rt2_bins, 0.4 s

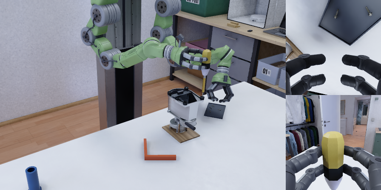R 613 -21 1133, 89 45 -7, 45 -89 0, 26, tips 19 -21 146, 18 21 145, -18 21 146, -18 -21 146. L 541 182 848, 34 -42 -84, 45 86 -25, 24, tips 18 20 131, 18 -20 131, -18 -20 130, -18 20 130. Base. Camera 1478 -949 1597, -73 51 -45, 57 82 1

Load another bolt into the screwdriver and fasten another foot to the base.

0 128 128 128 128 128 128 232 128 128 128 128 128 128 128 128 128 128 128 128 102 155 107 179 183 175 207 128 128 128 128 128 128 128 128 128 128 128 128 128 128 128
